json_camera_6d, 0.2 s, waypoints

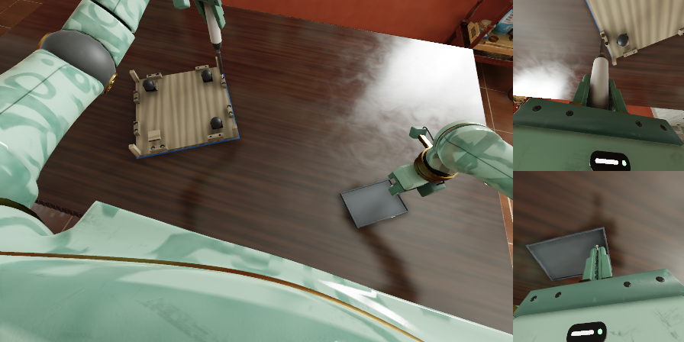R 358 48 567, 0 43 90, 96 -26 12, 3. L -108 -385 563, 14 17 98, -89 -40 20, 30. Base. Camera 1321, 0 -44 -90
{"right": {"position": [0.358, 0.048, 0.567], "rotation": [-0.287, -0.863, 0.417, 0.958, -0.258, 0.124], "gripper": 0.003}, "left": {"position": [-0.108, -0.385, 0.563], "rotation": [-0.428, 0.899, -0.090, -0.892, -0.405, 0.200], "gripper": 0.030}, "base": [0.000, 0.000, 0.000]}

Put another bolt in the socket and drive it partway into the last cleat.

{"right": {"position": [0.357, 0.047, 0.565], "rotation": [-0.287, -0.862, 0.418, 0.958, -0.259, 0.124], "gripper": 0.005}, "left": {"position": [-0.108, -0.385, 0.562], "rotation": [-0.428, 0.899, -0.089, -0.892, -0.405, 0.200], "gripper": 0.000}, "base": [0.000, 0.000, 0.000]}
